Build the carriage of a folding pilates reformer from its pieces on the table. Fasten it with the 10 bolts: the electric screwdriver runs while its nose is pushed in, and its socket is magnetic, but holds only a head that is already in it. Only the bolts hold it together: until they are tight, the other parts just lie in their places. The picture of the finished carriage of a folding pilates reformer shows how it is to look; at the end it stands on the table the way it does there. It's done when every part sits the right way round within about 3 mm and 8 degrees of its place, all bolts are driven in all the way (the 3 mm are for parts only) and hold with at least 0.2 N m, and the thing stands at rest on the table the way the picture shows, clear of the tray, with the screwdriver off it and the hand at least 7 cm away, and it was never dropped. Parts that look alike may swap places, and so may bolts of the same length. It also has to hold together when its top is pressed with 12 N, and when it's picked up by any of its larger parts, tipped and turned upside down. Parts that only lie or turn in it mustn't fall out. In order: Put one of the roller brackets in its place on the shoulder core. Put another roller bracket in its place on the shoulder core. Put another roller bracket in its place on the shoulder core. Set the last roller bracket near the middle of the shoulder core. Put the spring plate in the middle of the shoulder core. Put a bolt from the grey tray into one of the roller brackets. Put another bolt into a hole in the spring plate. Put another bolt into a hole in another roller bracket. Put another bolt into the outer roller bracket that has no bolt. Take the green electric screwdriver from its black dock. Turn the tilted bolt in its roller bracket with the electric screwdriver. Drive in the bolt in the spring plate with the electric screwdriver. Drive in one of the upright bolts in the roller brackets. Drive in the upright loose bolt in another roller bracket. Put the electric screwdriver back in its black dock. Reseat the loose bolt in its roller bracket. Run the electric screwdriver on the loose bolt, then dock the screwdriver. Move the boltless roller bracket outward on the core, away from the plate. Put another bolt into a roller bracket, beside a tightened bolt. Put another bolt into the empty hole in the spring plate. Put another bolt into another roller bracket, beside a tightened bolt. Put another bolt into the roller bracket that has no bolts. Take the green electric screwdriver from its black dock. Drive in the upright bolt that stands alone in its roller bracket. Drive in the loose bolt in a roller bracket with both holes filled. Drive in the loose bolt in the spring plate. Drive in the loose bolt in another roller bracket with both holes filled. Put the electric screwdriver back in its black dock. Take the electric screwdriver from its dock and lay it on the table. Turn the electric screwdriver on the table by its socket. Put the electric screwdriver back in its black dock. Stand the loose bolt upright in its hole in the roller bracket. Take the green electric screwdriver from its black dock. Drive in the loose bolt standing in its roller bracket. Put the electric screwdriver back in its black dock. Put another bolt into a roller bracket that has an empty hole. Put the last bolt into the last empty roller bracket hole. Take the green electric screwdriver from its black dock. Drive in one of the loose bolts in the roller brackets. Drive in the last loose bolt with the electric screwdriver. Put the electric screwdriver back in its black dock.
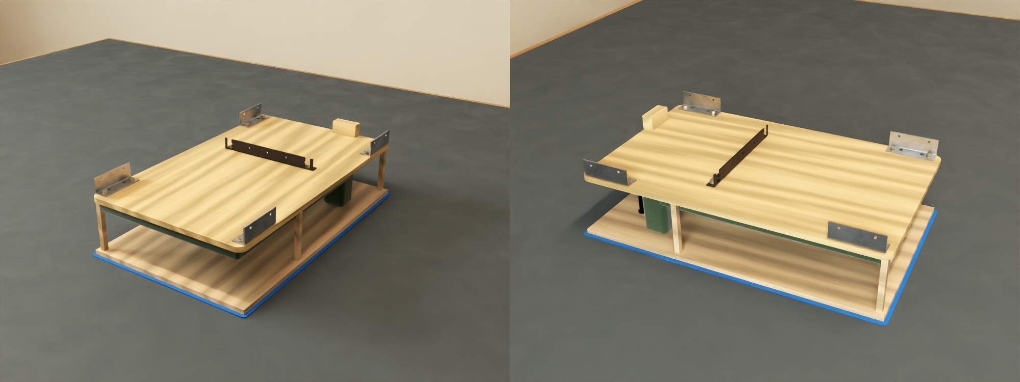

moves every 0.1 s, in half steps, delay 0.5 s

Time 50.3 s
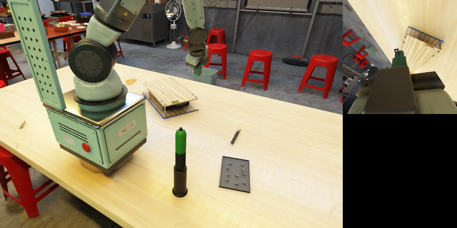C531 R529591485512587547445545429000e498474415

R497508508492466485500
R498514507492466485500
R498514510492468485500
R497514508490468485500
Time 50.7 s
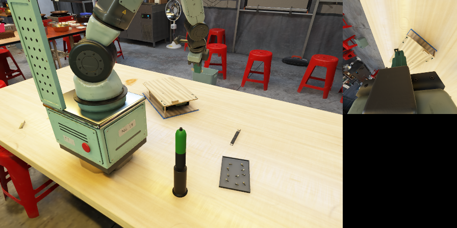C531 R529589486512589545470546417000e496473417

R498514507490466485500
R498514507491466487500
R500514506491466487500
R497514508491466487500
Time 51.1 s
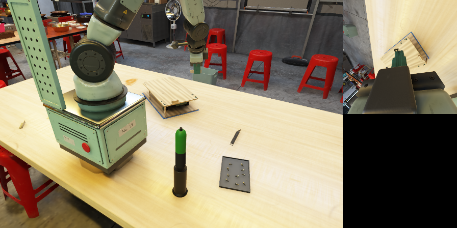C531 R529592488511590543496543410000e497474420

R497516508489464488500
R497514508489466488500
R497512508489466488500
R498514507489466488500
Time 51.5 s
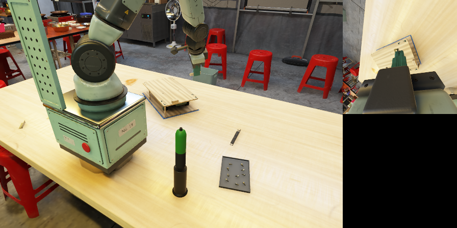C531 R528594489510591539522536410000e497475424

R498516507488464489500
R497516508489464491500
R495516507489464491500
R495516507489464491500
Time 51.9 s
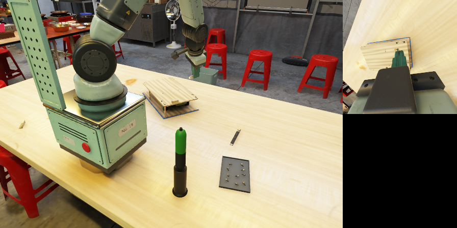C531 R528597491509593535548527416000e498477429

R498514507489464491500
R498514507489464491500
R500512506492472494500
hold
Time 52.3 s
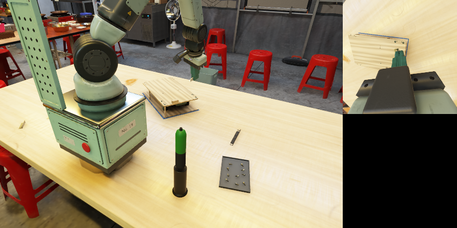C531 R527601492507595530569516430000e499479433

hold
hold
hold
hold
